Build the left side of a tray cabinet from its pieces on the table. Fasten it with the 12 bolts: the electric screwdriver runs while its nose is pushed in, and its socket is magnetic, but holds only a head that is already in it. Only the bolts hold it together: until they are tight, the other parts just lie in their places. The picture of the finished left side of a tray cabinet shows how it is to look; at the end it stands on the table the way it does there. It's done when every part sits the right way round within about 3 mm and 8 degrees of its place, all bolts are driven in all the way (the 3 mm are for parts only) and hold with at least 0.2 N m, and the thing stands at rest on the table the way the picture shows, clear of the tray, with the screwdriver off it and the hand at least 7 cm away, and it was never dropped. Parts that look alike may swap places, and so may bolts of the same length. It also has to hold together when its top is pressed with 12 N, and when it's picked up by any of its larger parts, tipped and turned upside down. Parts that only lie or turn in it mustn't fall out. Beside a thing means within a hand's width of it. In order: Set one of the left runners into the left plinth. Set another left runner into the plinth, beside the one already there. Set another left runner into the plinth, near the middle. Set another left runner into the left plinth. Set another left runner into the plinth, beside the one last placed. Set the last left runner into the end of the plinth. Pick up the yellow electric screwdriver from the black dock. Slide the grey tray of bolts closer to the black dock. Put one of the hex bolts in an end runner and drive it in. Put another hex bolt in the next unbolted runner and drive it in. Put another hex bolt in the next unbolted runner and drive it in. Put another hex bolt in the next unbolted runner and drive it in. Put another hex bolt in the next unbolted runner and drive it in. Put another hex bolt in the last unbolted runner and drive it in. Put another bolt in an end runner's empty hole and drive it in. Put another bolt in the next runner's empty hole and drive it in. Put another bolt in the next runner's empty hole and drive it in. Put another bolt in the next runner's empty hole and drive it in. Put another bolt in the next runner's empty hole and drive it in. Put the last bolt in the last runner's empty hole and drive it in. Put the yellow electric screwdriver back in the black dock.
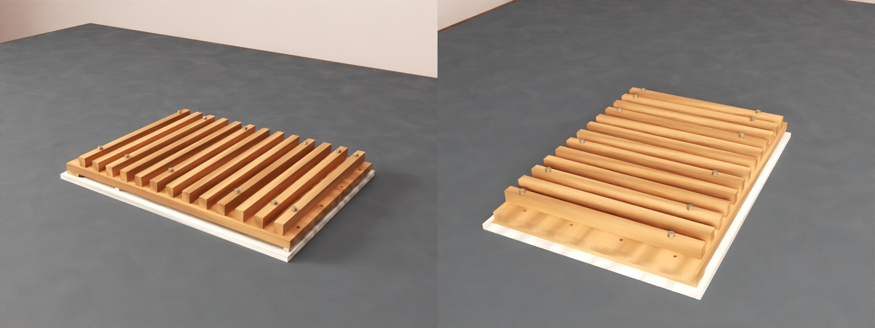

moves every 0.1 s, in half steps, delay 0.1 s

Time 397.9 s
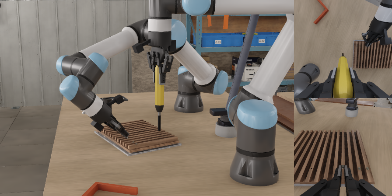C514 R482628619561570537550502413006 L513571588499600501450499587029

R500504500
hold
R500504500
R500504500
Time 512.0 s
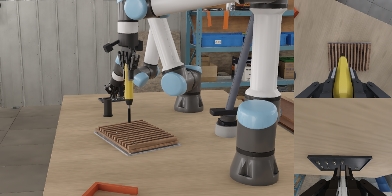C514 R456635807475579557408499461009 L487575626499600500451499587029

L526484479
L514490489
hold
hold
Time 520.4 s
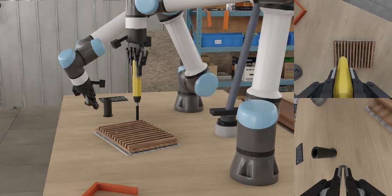C514 R445623704535582545505546412006 L494571621500600500451500587029

R533494400481480467500
R533494398479480467500
R531494398479482467500
R533494398479482467500
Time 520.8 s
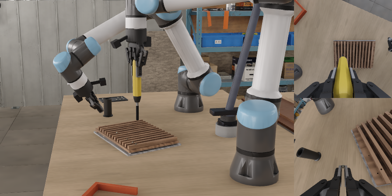C514 R453621682546578542529531409006 L494571621500600500451500587029

R534496402479484467500
R531502408480484469500
R525508420481486473500
R520514435484490479500
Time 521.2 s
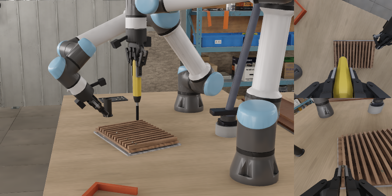C514 R460620661557572538546510412006 L494571621500600500451500587029

R512520455489496486500
R507522474494498491500
R500520490
R498514498
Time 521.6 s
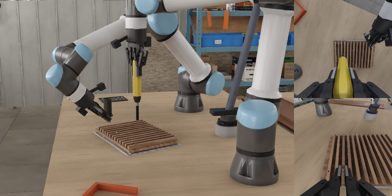C514 R463623653562569537551501414006 L494571621500600500451500587029

R498506500498502500500
R500500500
hold
hold
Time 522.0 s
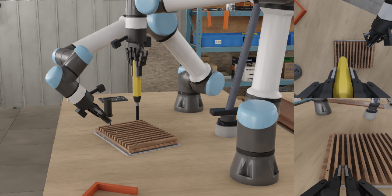C514 R462625653562569536550500413006 L494571621500600500451500587029

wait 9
R500502500
R498506498
R496508499
R496508499
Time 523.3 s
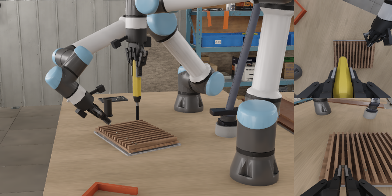C514 R462625653562569536550500413006 L494571621500600500451500587029

R498510498
R498510498
R500508500
hold
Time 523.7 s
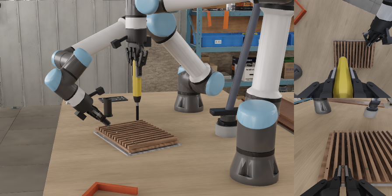C514 R462627652563569536550500413006 L494571621500600500451500587029

hold
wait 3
R500500500500500498500
R500500500499500496500
hold
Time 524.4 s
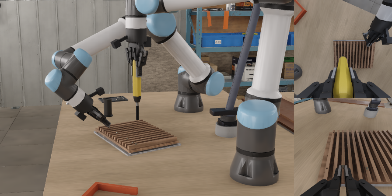C514 R462628652563569536550500413006 L494571621500600500451500587029

hold
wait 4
R500502500
hold
R500504500
